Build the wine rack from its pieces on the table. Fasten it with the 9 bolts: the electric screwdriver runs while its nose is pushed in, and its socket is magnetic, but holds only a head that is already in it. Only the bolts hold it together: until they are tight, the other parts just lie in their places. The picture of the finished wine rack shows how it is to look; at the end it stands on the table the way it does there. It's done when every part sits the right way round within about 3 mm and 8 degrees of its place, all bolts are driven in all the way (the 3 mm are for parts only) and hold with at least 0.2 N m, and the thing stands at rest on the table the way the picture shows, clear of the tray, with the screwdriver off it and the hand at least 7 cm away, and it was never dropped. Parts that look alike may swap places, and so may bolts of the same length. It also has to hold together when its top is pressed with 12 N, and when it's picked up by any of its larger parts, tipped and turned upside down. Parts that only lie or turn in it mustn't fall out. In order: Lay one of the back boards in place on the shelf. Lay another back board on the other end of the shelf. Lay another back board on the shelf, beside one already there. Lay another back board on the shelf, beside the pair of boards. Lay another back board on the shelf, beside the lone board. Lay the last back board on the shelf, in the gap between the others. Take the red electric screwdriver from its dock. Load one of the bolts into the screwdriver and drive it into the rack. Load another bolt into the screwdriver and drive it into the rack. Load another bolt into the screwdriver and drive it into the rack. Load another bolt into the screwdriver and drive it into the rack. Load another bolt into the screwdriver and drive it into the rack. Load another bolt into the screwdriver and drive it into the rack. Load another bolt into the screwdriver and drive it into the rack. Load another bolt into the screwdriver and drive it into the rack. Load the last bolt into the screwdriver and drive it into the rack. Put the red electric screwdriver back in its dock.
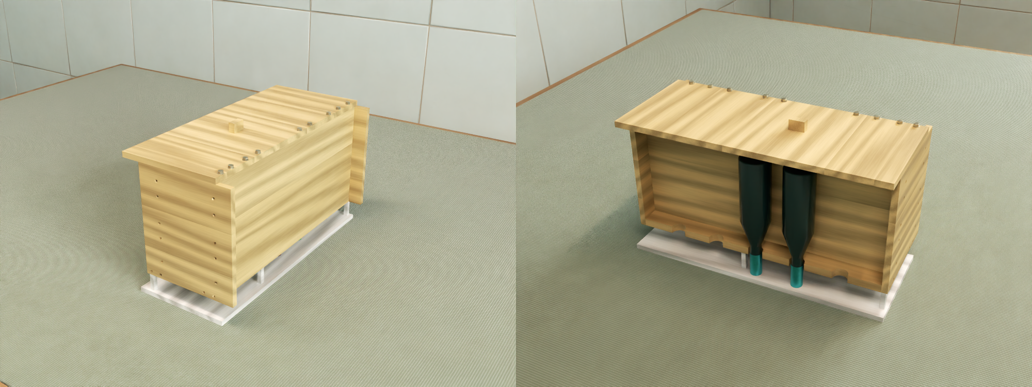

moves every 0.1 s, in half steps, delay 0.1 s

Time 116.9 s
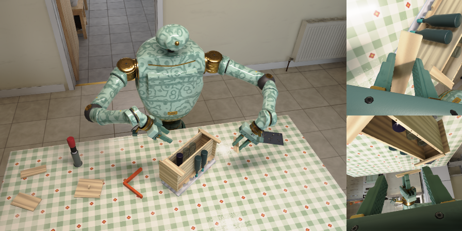C542 R499753494578562511472518594055e402750528 L575777501437577491424439523027e628736579

R494476548457464439505 L400444514520472547500
R493474546454470439500 L397446516523474547500
R496472546450476437500 L394444519524474548500
R505474541450484437500 L393444517527478548500
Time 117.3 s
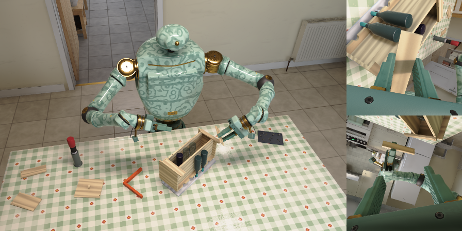C542 R497747504595528515470562573060e395764540 L554766504417554487446416497027e628741580

R516476534451488439500 L395446518528480547500e492526494
R524484521462494454500 L398450518530484549500
R528492513478498472500 L400452519530486549500
R522496510491498487503 L402450519530488549500
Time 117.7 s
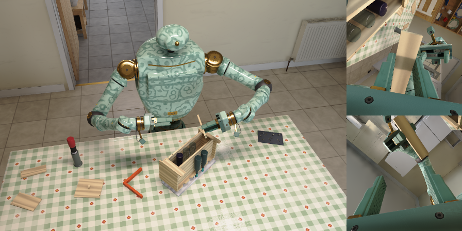C542 R501743509599501516491586550060e400777547 L533755508405527485478407472027e626748578

R510498505 L402448519531492547500
R501498501500500500497 L415452516529494541500
R500500500 L434462513522496534500
L460476509514498522500
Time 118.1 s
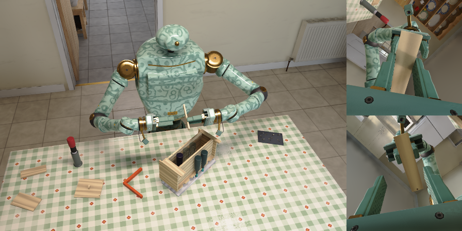C542 R503743510599499516492587549058e401777547 L516746511401502484506412453027e620756574

hold
hold
hold
L499498501
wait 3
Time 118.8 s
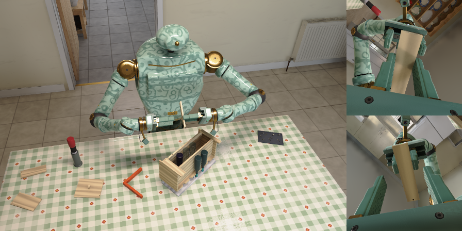C542 R503743510599499516492587549058e401777547 L514745512401498483510414450027e619757573

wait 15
R504496507500500500495
R513490518
R522484531501500499492
R529480541e513510502
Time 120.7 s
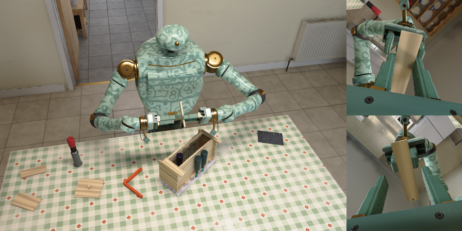C542 R505741513599499516493587550045e402778547 L513745512401498483510414450027e619757573

R530480543501500499497
R526486533
R524492521
R521496511
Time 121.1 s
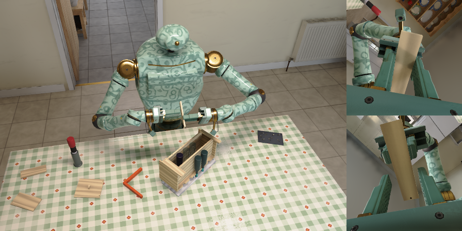C542 R512738520599498516493586550042e405779546 L513745512401498483510414450027e619757573

R514498507
hold
hold
hold
R501500501
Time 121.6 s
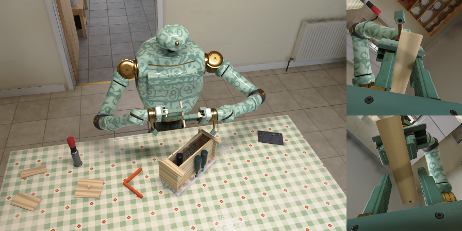C542 R513738521599498516493586550042e406779545 L513745512401498483510414450027e619757573

hold
hold
R499498501500500500460
R499498501500500500460
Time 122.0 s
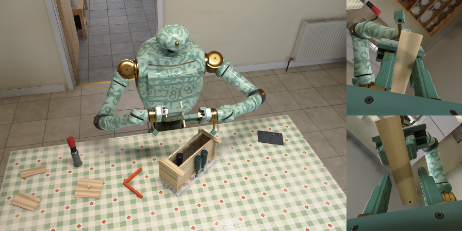C542 R513738521599498516493586550041e406779545 L514745512401498483510414450027e619757573

R500500500500500500460
hold
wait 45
L500498503500500500517
hold
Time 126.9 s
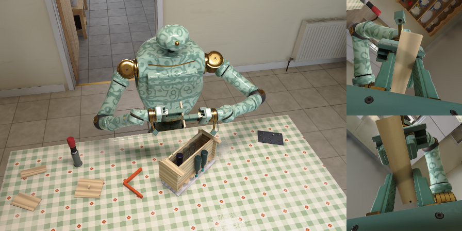C542 R513738521599498516493586550027e406779545 L514745512401499483510414450027e619757573

hold
L500500500
R500498503
hold
L507500502
L518502505
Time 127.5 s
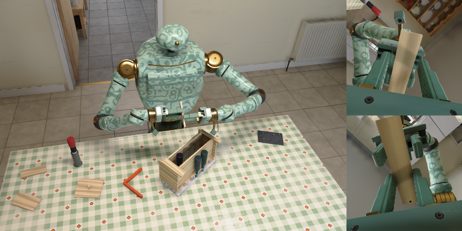C542 R513738521599498516493586550027e406779545 L514745512401498483510414450044e619757573

R501508492490500509500 L529502506
R502526472473500524500 L538500507
R504540454459496539500 L536498508
R504550444450490549500 L528500507
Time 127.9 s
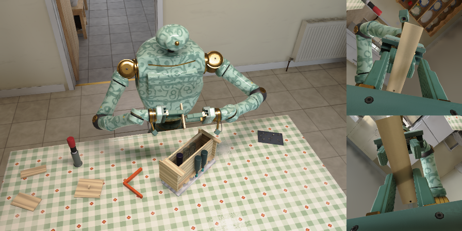C542 R514743516597517516479591535027e405771538 L521745513401499483510414450044e622756579

R502552439446486553500 L532498506
R498550435446482553500 L549498507
R497548436449478553500 L569500511
R497546439453472555500 L584500517
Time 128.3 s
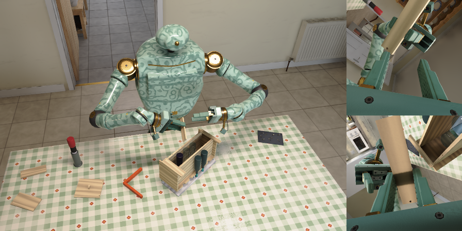C542 R515753505583554514446584499027e410752525 L530745514401499483510414450044e626755586

R497546439455468555500 L591500521
R498544438460464557500 L594498521
R497546439462462557500 L594498521
R494548442467458559500 L595498520
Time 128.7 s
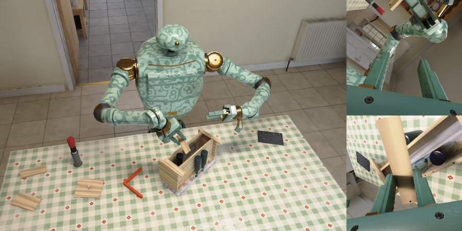C542 R515764492550586510423550461027e425733516 L549745518401499483510414450044e632749598

R490552450472458556500 L595498520
R491554460478458557500 L596498522
R493550477484466546500 L596498522
R498536491491480526500 L595502520
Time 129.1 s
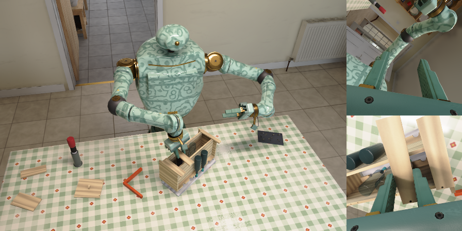C542 R512777482508600503427508432027e444722514 L570745522402498483510414450044e635743606

R497522500497490508500 L581502516
L562500512
R500502503500500500500 L539500508
hold
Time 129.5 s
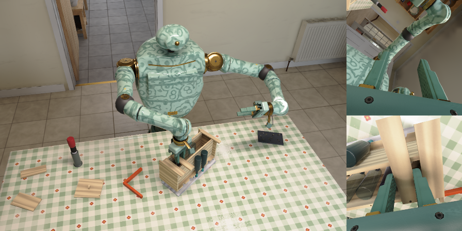C542 R512781482501600501432501427027e446723514 L586745525402498483510414451044e636740609

R501500501 L503500500
hold
hold
hold
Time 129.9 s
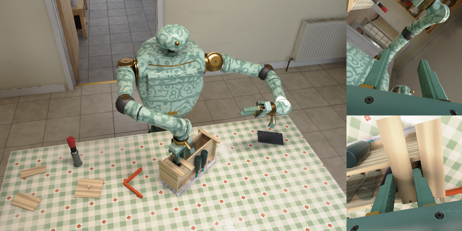C542 R512781482501600501432501427027e447723514 L588745525401498483510414450044e636740608

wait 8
R494502505
R488506513
R485510516501500501500
R488512511
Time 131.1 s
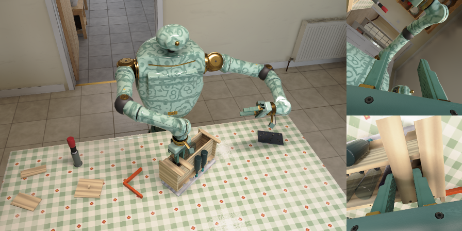C542 R510782484500600501432501427027e444724514 L587745525401498483510414450044e636740608

R494514505
R498514504
R500510503
hold
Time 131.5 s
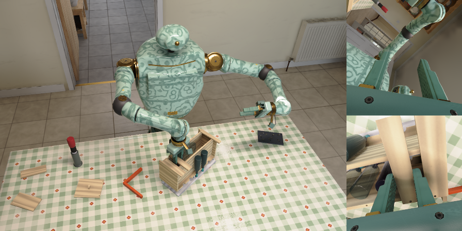C542 R509785485500600501432501427027e443725514 L587745525401498483510414450044e636740608

hold
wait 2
R499502501500502500515
R499502501500502500506
R499500499500500500500
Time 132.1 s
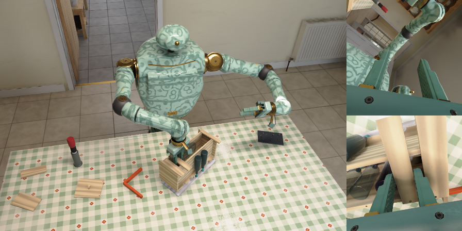C542 R510785485500600501431501428037e443725514 L588745525401498483510414450044e636740608

hold
hold
hold
R501498501499500501500
R501498499493500507500
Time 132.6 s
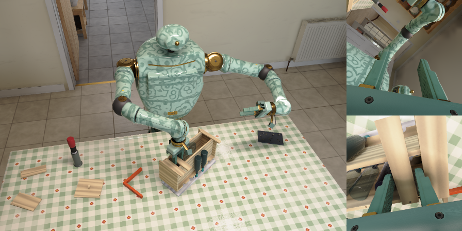C542 R509785485500600501431501427033e443725514 L588745525401498483510414450044e636740608

R504496496488500511500
R507496496487500512500
R506496495487500512500
R504496496487500512500
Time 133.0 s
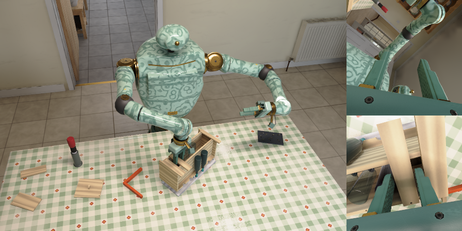C542 R511785483492599492432488428033e448723515 L588745525401498483510414450044e636740608

R506494498487500512500
R504494499487500512500
R503494497490500509500
R500498497494500505500
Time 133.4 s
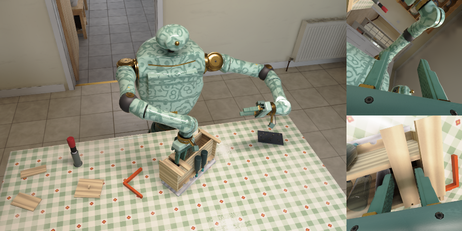C542 R512784483484597484433477429033e452720515 L588745525401498483510414450044e636740608

hold
R496500496
R492498491
R489498491
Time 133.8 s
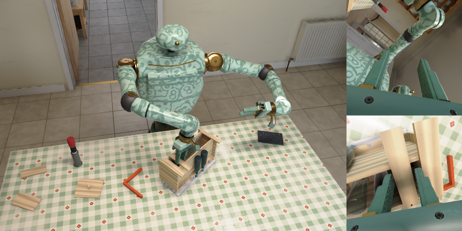C542 R511784481483597482433475430033e452720515 L588745525401498483510414450044e636740608

R489498491
R491498492
R493500495
R496500496
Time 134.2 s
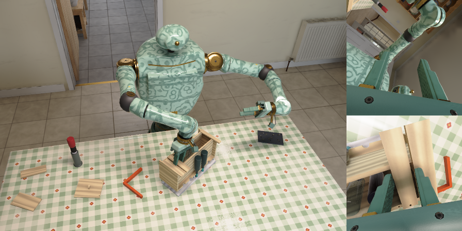C542 R509784480483597482433475430033e451720515 L588745525401498483510414450044e636740608

R497498497
R499498499
hold
R500500503
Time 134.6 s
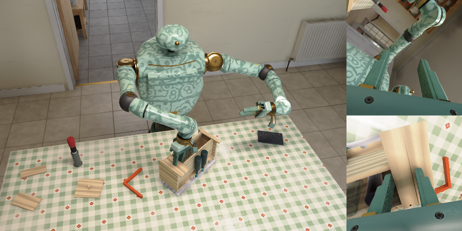C542 R509784479483597482433475430033e451720515 L588745525401498483510414450044e636740608

R502500506
hold
hold
hold
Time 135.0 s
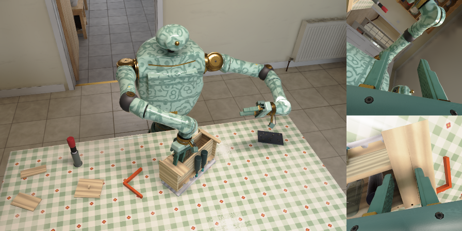C542 R509784480483597482433475430033e451720515 L588745525401498483510414450044e636740608

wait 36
R500492500
R500474500
R486462499501498499506
R449466494504494499500
R418476489506490498506
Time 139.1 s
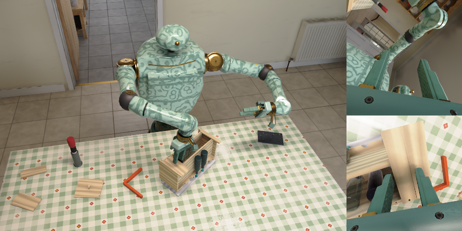C542 R507779479483597483434476429039e446716515 L588745525401498483510414450044e636740608

R403484490506490498500e405494498
R400490490506490498506
R397494487507490499500
R396498485509490498506
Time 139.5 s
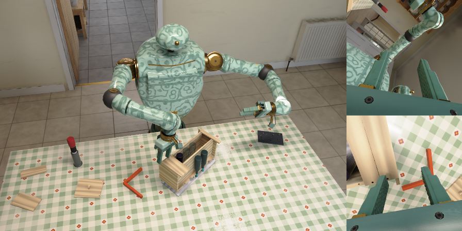C542 R486776477486598485439480423052e426715516 L588745525401498483510414450044e635740608

R400500487507490496500
R402500488506490498506
R402500488506490498500
R399502488506490498507
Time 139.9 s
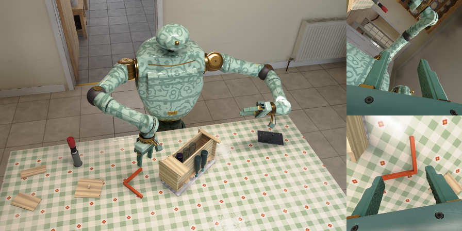C542 R464776474490599489445485418064e408715522 L588745525401498483510414450044e635740608

R393498488506490498500
R393496488506490498506
R396502488506490498500
R399512485506490498506
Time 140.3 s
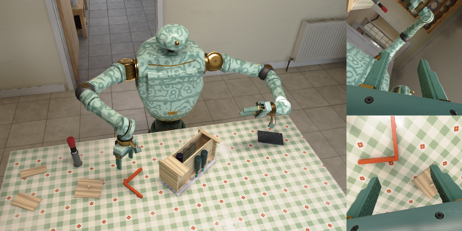C542 R442776472493599493452490413077e395715529 L587745525401498483510414450044e635740608

R400518484506490498500
R403528487504490496506
R413546489504490496500
R430564490503490497506
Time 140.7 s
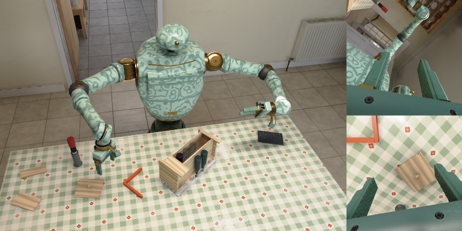C542 R418782469497600497459496409089e388719534 L587745525401498483510414450044e635740608

R458586495503490497500
R480596499503492497505
R494596500504492496500
R499580499503492497500
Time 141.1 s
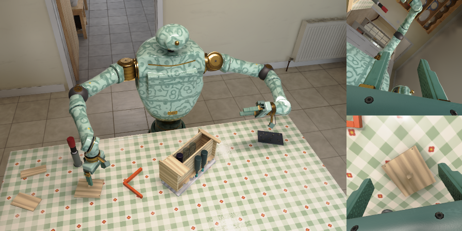C542 R412799468499600500465499406100e389728533 L587745525401498483510414450044e635740608

R500556500
R501532501
R501512501
R501502501500500500504
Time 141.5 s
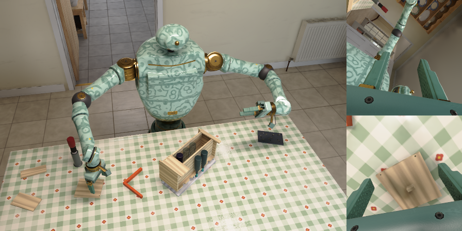C542 R412810468500600501468501405100e391732532 L587745525401498483510414450044e635740608

hold
R500498500500500500497
R500498500
hold
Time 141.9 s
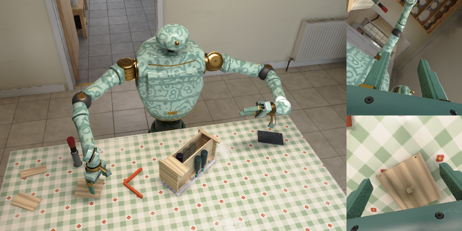C542 R412810468500600501468501405101e391732532 L587745525401498483510414450044e635740608

hold
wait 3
B500498500
B500491500
B500482500
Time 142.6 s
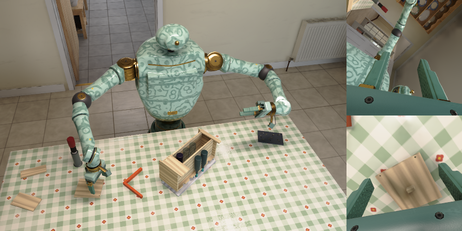C542 R411810468500600501468501405101e389732531 L587745524401498483510414450044e634740608

B500473500
B500465500
B500457501
B500450501
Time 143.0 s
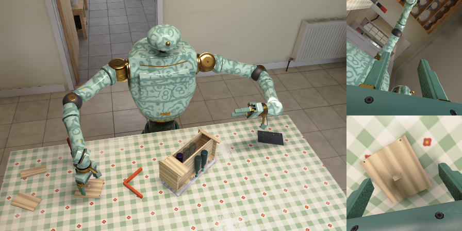C542 R396810465500600501468501405101e375732529 L572745522401498483510414450044e620740606

B500445501
B500441500
B501439500
B501439501
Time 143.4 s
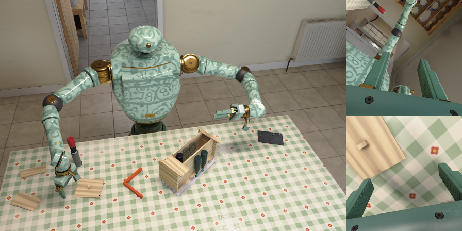C542 R372810461500600501468501405101e351732524 L547745518401498483510414450044e595740602

B500439501
B500442501
B500446501
B500451500
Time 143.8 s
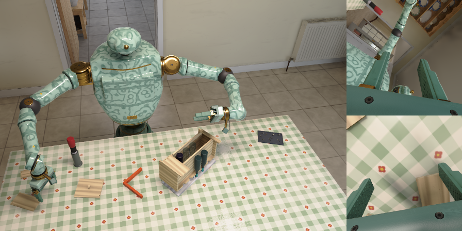C542 R348810456500600501468501405101e326732520 L523745514402498483510414451044e571740598

B500458500
B500466500
B500474500
B500483500
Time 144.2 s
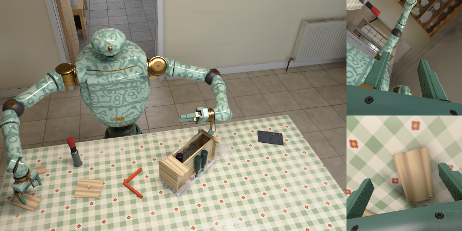C542 R332810454500600501468501405101e311732517 L507745511402498483510414450044e556740595

hold
hold
hold
hold
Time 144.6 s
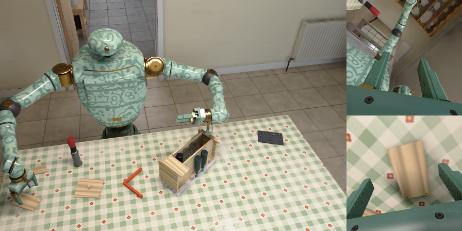C542 R331810453500600501468501405101e310732517 L507745511402498483510414451044e554740595

hold
hold
hold
hold
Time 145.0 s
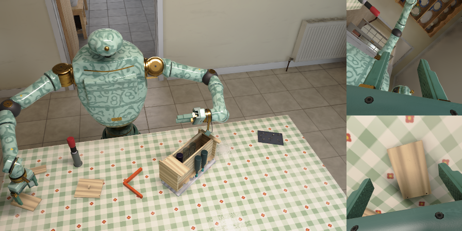C542 R331810453500600501468501405101e310732517 L507745511402498483510414450044e554740595

hold
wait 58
R499500501500500500495
R487512501
R472530501500498500493
